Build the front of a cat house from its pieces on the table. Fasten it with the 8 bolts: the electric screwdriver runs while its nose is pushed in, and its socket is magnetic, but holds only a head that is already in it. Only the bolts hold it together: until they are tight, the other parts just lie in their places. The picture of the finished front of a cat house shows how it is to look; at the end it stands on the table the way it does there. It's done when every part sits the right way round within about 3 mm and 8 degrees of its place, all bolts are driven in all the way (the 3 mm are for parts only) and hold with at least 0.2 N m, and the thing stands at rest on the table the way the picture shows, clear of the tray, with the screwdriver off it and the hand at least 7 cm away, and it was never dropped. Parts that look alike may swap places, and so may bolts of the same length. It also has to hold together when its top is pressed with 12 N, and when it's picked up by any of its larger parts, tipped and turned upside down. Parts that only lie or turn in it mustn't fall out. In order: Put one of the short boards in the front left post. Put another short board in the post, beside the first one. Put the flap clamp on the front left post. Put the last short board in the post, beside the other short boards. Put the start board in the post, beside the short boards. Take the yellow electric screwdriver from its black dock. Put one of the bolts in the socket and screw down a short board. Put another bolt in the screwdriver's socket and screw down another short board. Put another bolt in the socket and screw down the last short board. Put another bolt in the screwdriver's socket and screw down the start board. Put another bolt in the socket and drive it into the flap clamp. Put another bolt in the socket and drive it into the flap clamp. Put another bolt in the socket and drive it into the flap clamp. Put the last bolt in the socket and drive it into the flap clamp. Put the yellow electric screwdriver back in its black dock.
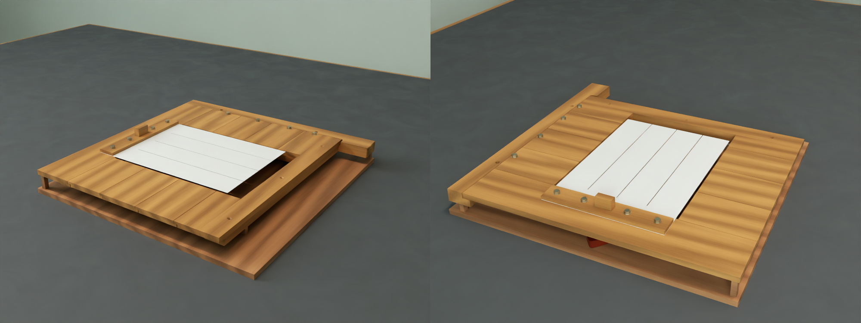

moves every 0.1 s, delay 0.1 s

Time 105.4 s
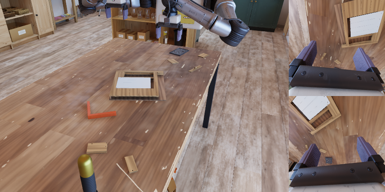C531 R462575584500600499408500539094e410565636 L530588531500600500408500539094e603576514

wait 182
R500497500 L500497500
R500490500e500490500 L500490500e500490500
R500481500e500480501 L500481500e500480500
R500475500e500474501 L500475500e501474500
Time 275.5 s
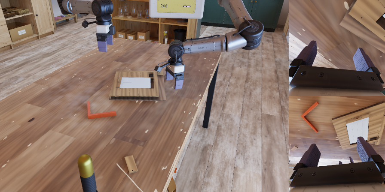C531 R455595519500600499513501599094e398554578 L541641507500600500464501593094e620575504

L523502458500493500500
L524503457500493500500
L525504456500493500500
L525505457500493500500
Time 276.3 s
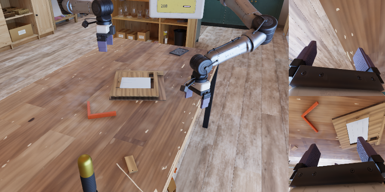C531 R455595519500600499513501599094e398554578 L562645470500600500446500584094e630570505

L508502485499497500500
hold
L501500499
L500500500
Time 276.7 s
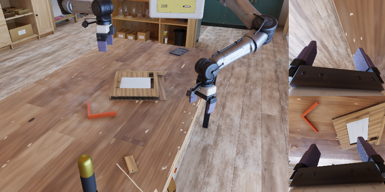C531 R455595519500600499513501599094e398554578 L564646466500600499444501583094e630571505

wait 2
B501499499
B507498496
B517496491
B529492485
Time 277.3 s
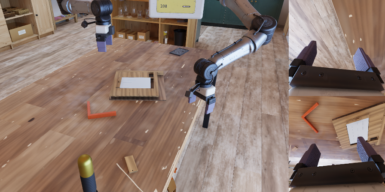C531 R453596517500600500514500599094e397554577 L561646464501600499445501584094e627571501

B540489480
B549487475
B556487471
B560488469
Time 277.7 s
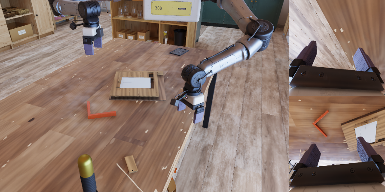C531 R438595505499600499522501598094e387554568 L542646443500600499452501588094e611571476

B562488469
B561489469
B559491470
B554494472
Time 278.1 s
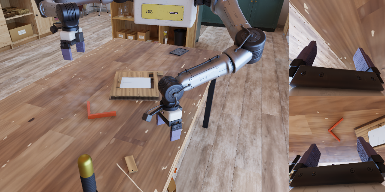C531 R419595489499600499531501595094e375554558 L517646417500600499460501592094e589571444

B547496476
B538497481
B527498486
B515500492
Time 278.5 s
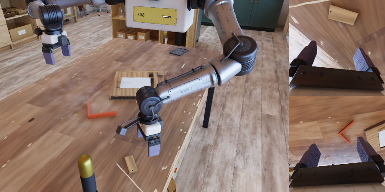C531 R408595479499600499537501593094e368554551 L502645402500600499466501594094e575571424

hold
hold
hold
hold
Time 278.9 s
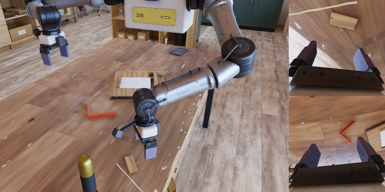C531 R408595479499600500537500593094e368554550 L501646402500600499466501594094e575571423

hold
hold
hold
hold
